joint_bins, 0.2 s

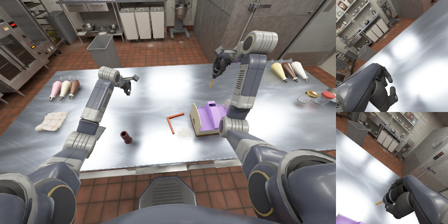R joints 19 57 -5 89 15 -101 -6, 604 -305 330, 14 0 -99, 99 0 14, 28, tips 16 27 124, 22 70 125, 6 69 124, -10 43 56, -22 41 51. L joints 25 53 -43 72 24 -77 19, 653 194 172, 0 0 -100, -100 0 0, 3, tips 17 -34 106, 18 -60 108, 6 -43 74, -10 -40 66, -21 -39 59. Torso joints 583. Base. Camera 108 -13 676, 59 -4 -81, -7 -100 -1

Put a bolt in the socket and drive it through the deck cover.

129 128 129 128 129 128 127 34 128 128 128 128 128 128 128 128 128 128 128 128 128 128 128 127 128 128 129 127 127 129 9 128 128 128 128 128 128 128 128 128 128 128 128 128 128 128 128 128 129 128
